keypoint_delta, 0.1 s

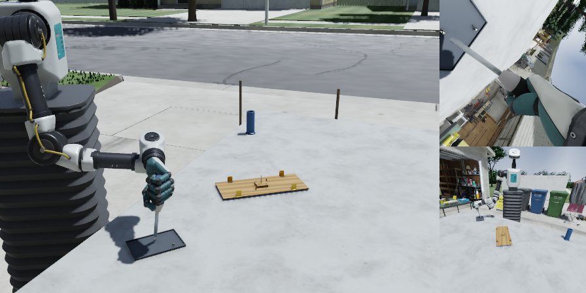R -198 522 980, -44 18 -88, 89 26 -39, 0, tips 35 64 102, 20 38 67, 5 35 68, -9 32 63, -23 34 57. Base. Camera 692, 0 35 94, 100 1 0

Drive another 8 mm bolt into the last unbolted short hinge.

R501503500499502500499502500t500501499i501509491m500509493r500510487l500509494 B500500500
